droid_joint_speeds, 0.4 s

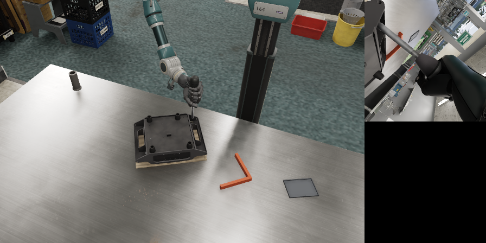R joints 71 67 -125 103 -130 -37 94, 481 -161 197, 92 37 -11, -38 91 -18, 0, tips 36 63 103, 20 34 72, 6 33 72, -9 29 68, -21 28 66. Torso joints 816. Base. Camera 1330 145 1010, -65 -27 -71, -39 92 1

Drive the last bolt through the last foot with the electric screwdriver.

[-0.53, 0.12, 0.60, 0.42, 1.49, 0.32, -1.59, 1.00, 0.000, 0.000, 0.000, 0.000, 0.000, 0.000, 0.000, 0.000, 0.000, 0.000, 0.000, 0.000, 0.001, 0.000, 0.002, 0.000, 0.000, 0.000, 0.000]
